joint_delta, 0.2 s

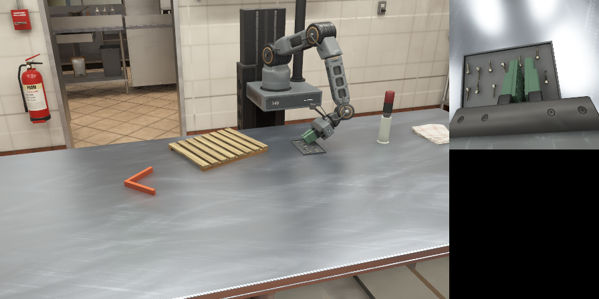R joints -17 61 96 -60 68 -24, 488 -26 26, -3 -84 -54, -100 4 1, 7. Torso joints 496. Base. Camera 1879 -716 638, -89 22 -40, 25 97 -2

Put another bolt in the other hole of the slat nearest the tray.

R500500500500500500494 B500500500
